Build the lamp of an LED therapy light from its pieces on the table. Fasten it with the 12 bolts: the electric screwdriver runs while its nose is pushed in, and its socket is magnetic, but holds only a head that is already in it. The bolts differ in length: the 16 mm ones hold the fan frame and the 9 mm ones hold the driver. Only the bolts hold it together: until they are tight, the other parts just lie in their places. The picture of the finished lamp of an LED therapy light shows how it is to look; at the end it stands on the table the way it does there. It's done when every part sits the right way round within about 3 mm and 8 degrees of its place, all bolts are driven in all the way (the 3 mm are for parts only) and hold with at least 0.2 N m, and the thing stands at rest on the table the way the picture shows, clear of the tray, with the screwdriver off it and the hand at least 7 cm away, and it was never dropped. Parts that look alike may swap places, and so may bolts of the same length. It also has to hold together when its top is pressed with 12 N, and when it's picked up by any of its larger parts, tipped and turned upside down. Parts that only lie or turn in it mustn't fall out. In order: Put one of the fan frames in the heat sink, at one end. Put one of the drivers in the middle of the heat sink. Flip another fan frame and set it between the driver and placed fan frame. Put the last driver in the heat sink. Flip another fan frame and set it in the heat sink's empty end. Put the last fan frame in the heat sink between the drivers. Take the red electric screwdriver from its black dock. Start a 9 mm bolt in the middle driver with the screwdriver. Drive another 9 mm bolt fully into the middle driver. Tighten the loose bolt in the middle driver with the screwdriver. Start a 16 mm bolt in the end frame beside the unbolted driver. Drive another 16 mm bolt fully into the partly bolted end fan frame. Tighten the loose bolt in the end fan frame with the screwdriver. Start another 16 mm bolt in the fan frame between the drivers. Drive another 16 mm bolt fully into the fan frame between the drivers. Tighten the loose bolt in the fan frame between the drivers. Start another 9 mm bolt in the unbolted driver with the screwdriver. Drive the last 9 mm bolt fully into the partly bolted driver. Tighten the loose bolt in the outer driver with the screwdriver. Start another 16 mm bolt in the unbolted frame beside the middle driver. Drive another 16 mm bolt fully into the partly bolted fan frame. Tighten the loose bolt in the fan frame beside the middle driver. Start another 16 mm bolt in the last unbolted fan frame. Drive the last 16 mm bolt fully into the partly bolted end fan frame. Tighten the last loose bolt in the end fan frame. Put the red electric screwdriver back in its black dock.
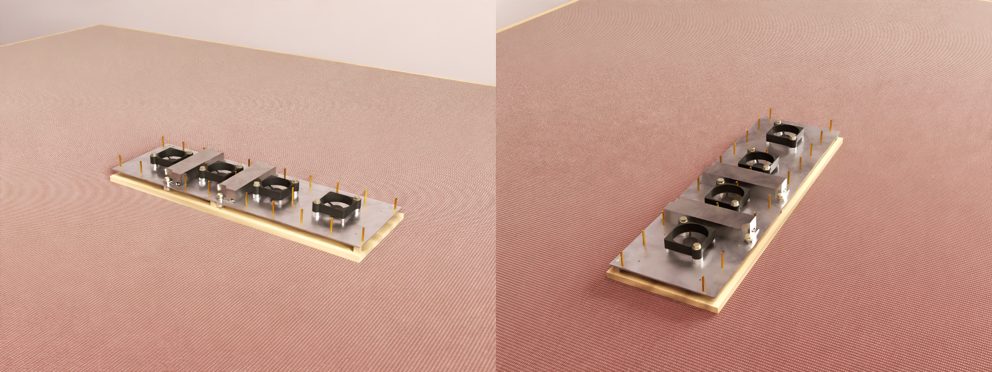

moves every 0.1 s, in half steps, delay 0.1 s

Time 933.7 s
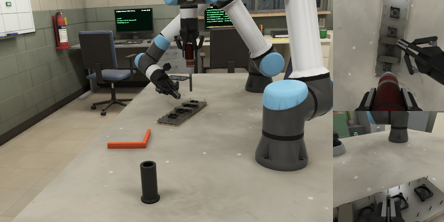C518 R505596603555541428421499439002 L520556614500600500407500536037

R471480531475506481500 L432452488
R475482529477504483500 L438456490
R479486525482502485500 L446460490
R481488519484502486500 L456466491
R484492512488502490500 L468476495
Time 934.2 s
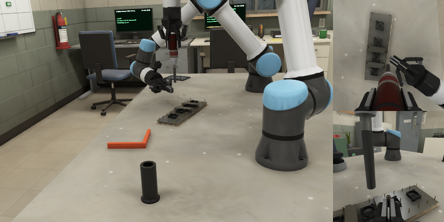C518 R497591611556517419418500443002 L502543611500600501407500536037

R490496508492502494500 L476484497
R494498504496500496500 L488490498
hold
hold
L500498500
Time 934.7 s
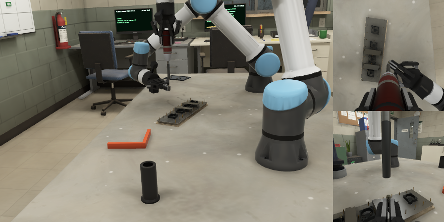C518 R495590612556510418417501444002 L498540610500600500407500536037

R500500500498500500500
hold
hold
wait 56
L500500500
L498512500
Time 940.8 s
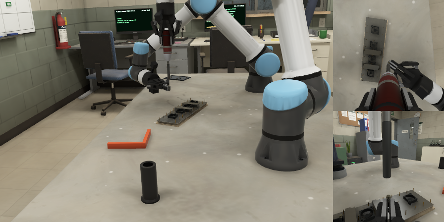C518 R495590612556510418417500444002 L498540610500600500407500536037

L496522500
L498524500
L500518500
L500512500
R500498500 L500506500
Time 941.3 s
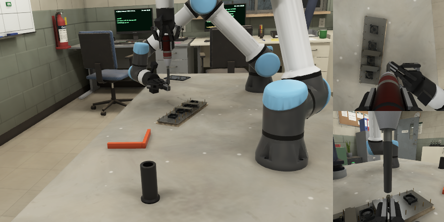C518 R495590612556510418417500444002 L497546610500600500407500536037

hold
L500502500
L500502500
L500504500
L500506500
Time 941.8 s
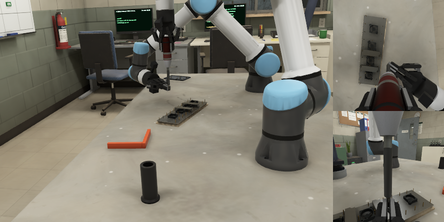C518 R495590612556510418417500444002 L497547610500600501407500536037

L500510500
L500512500
L500510500
L500508500
L500508500
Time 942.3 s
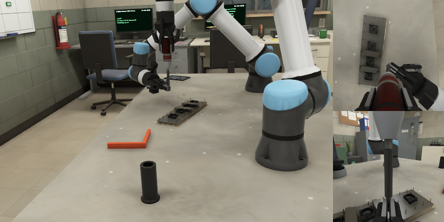C518 R495590612556510418417500444002 L497548610500600500407500536037

hold
L500504500
L500500500
L500498500
L500496500
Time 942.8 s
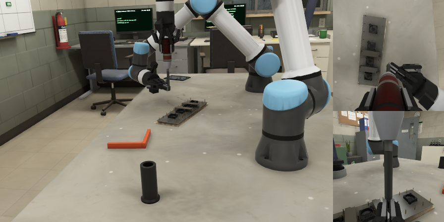C518 R495590612556510418417500444002 L497548610500600500407500536037

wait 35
R500500500500500500506
hold
L500498500
hold
hold
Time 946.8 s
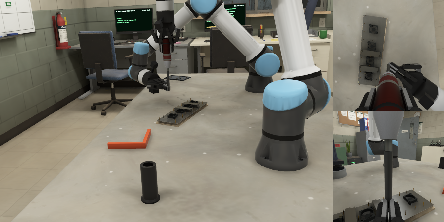C518 R495590612556510418417500444003 L497548610500600500407500536037

hold
hold
hold
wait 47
R500500502 L500496500
R498500506 L502494500
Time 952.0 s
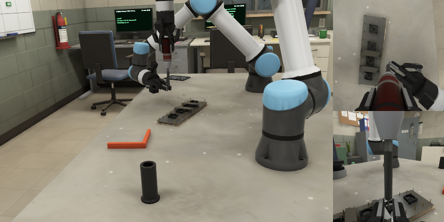C518 R495590612556510418417500444012 L497548610500600500407500536037

R492498514 L502490500
R485496522 L500484502
R483494533500500502500 L506488506
R489494536500500506500 L518500509
R497494548500498516500 L535516519
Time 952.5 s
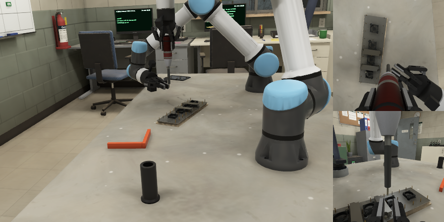C518 R492589618556511418417499444012 L498546611500600501407500536037

R506494564503496528500 L553528528
R512494580503494536500 L565536534
R517492594503490544500 L575540538
R517494602503488548497 L575540538
R515494602505486550500 L565534536
